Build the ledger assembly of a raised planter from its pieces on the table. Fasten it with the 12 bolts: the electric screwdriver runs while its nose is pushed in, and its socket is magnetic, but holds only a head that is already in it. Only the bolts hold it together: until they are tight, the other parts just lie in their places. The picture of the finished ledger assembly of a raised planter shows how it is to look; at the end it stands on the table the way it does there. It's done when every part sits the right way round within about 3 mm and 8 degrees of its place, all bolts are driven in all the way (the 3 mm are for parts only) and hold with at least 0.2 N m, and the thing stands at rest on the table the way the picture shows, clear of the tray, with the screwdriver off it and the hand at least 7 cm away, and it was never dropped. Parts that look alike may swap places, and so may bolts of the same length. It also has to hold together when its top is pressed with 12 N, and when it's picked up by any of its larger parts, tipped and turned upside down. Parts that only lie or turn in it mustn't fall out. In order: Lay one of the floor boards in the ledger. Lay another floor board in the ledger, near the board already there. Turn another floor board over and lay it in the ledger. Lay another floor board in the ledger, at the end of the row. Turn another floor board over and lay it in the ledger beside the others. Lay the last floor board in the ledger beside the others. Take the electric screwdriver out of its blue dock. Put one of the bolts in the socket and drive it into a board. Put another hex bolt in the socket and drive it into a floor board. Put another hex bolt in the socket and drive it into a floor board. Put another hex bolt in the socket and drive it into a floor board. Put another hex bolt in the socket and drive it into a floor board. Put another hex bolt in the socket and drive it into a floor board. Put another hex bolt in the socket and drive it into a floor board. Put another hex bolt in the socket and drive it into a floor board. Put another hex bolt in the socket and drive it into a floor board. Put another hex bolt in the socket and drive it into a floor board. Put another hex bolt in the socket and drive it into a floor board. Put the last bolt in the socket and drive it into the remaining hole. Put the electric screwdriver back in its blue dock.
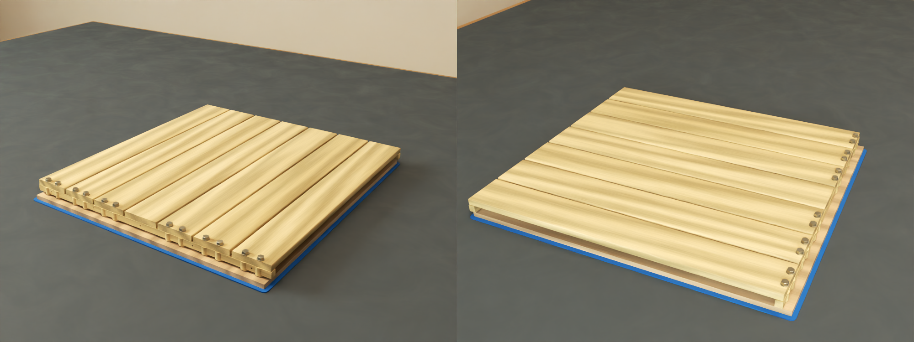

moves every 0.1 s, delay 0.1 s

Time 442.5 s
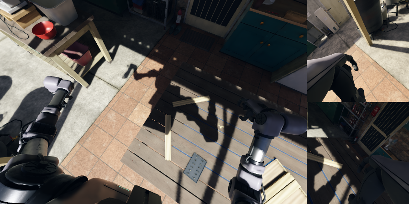C569 R623651295499600500517500599034t516513613i524580613m505544574r489540566l473537560e591638204 L341692323510599513564484575030t515484609i524423610m505456574r489460566l473462560e380622260 E520569

Rt500510501i499487494m500500497r500500498l500500498
Rt501516500i499482492r500500497l500500497
Ri499487493m500500497r500500497
Rt500494494i501509502m500500502r500500502l500500501
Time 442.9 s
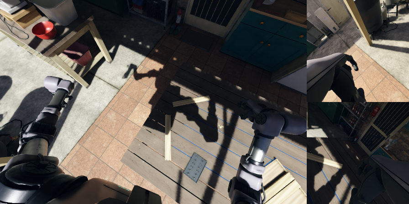C569 R623651295499600500517500599015t516525613i523565606m505544572r489540564l473537558e591638204 L341692323510599513564484575030t515484609i524423610m505456574r489460566l473462560e380622260 E520569

hold
Ri501513504l500500502
hold
hold
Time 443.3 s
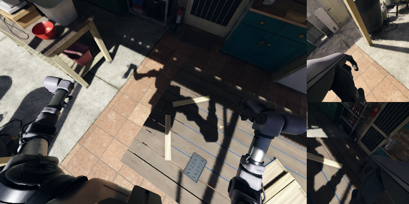C569 R623651295499600500517500599030t516516608i524577610m505544574r489540566l473537559e591638204 L341692323510599513564484575030t515484609i524423610m505456574r489460566l473462560e380622260 E520569

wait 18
R498501501 L502499501500501500500
R489508509500499500500 L509496504500508501500
R478516518500497500500 L517493506501515501500
R469521526500496500500 L520492508501518501500
